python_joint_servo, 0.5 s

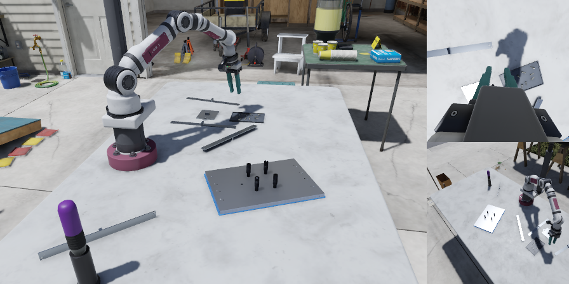R joints -59 56 61 -15 59 -21, 295 501 858, 11 19 -98, 90 -44 1, 28. Camera 501 -946 1355, -19 87 -46, 98 20 -3
arm.servo_j([-1.036, 0.969, 1.072, -0.270, 1.025, -0.362])
arm.gripper.move(0.028)

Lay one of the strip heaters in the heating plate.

arm.servo_j([-1.232, 1.102, 0.947, -0.238, 0.960, -0.321])
